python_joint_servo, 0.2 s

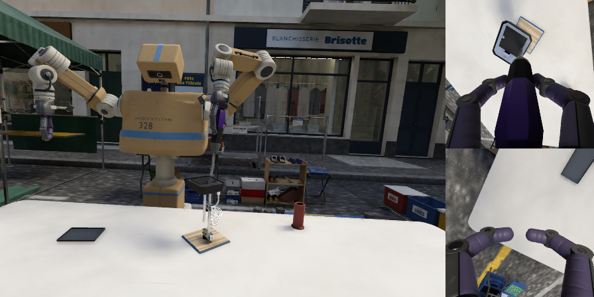R joints 144 44 -128 113 -78 33 121, 351 -338 292, 0 0 -100, 87 49 0, 14, tips 0 -16 130, 0 15 131. L joints 151 43 -119 121 -75 26 145, 381 291 354, 30 -2 -95, -90 34 -29, 27, tips 0 23 145, 0 -20 146. Torso joints 484. Base. Camera 1155 336 409, -99 -3 -14, -4 100 4
right.servo_j([2.510, 0.760, -2.234, 1.969, -1.360, 0.579, 2.110])
right.gripper.move(0.014)
right.move_thumb(0.000, -0.016, 0.130)
right.move_index(0.000, 0.015, 0.131)
left.servo_j([2.637, 0.746, -2.076, 2.108, -1.303, 0.462, 2.523])
left.gripper.move(0.027)
left.move_thumb(0.000, 0.023, 0.145)
left.move_index(0.000, -0.020, 0.146)
torso.move(0.484)
base.move(0.000, 0.000, 0.000)

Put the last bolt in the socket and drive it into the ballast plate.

right.gripper.move(0.015)
right.move_index(0.000, 0.015, 0.130)
left.servo_j([2.635, 0.746, -2.075, 2.109, -1.303, 0.460, 2.524])
left.gripper.move(0.012)
left.move_thumb(0.000, -0.003, 0.134)
left.move_index(0.000, 0.015, 0.127)
